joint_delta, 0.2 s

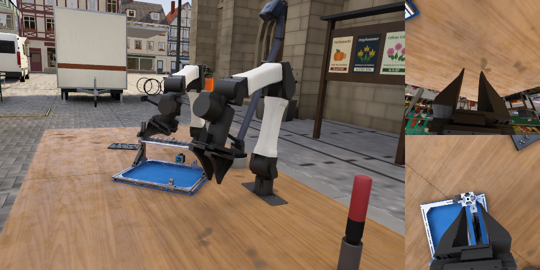R joints 51 23 81 79 116 -88, 378 -91 141, 32 -31 -90, -65 -76 4, 32. L joints -23 -11 116 55 90 -3, 301 402 115, 32 13 -94, -34 94 1, 34. Camera 655 1112 408, -39 -90 -21, -92 39 5

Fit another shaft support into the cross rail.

R509504474524499511500 L500500500500500500499
